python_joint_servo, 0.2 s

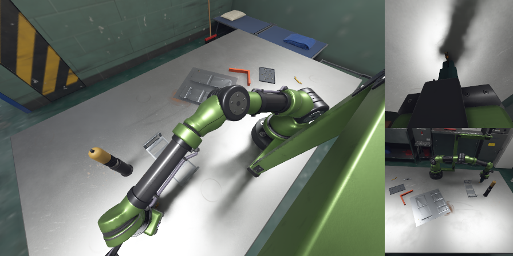R joints -60 68 47 55 -70 86 136, 102 567 23, 0 0 -100, -88 -47 0, 3. Camera 31 455 531, 39 -35 -85, -66 -75 0
arm.servo_j([-1.052, 1.185, 0.815, 0.955, -1.222, 1.503, 2.369])
arm.gripper.move(0.003)

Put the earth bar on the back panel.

arm.servo_j([-0.948, 1.121, 0.885, 1.089, -1.257, 1.499, 2.294])
arm.gripper.move(0.000)
